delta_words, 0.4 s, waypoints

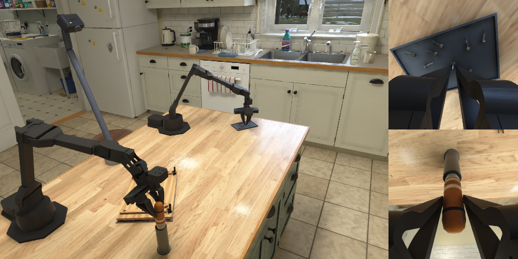R -144 616 682, 41 88 -26, 53 0 85, 31. L 294 764 1623, 0 100 1, 100 0 1, 8. Camera 784, -2 44 90, 100 5 0

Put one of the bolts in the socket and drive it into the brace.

R right 0 tipaway 0 close 4 L left 1 down 4 open 1
